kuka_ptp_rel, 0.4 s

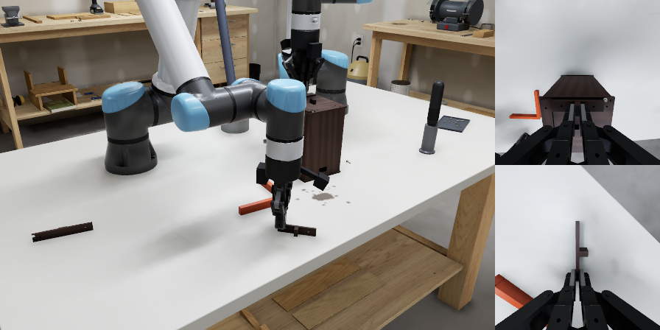R joints -2 22 114 136 91 -40, 595 -308 36, 0 -1 -100, 62 -79 1, 4. L joints 42 5 102 107 90 -145, 351 -22 234, 0 0 -100, 12 99 0, 7. Camera 1212 -871 544, -72 55 -42, 61 79 0

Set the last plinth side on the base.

R: GRIP(0.0)
L: PTP_REL {A1 0.11, A2 0.37, A3 0.32, A4 0.69, A5 0.00, A6 0.11}
L: GRIP(0.0)
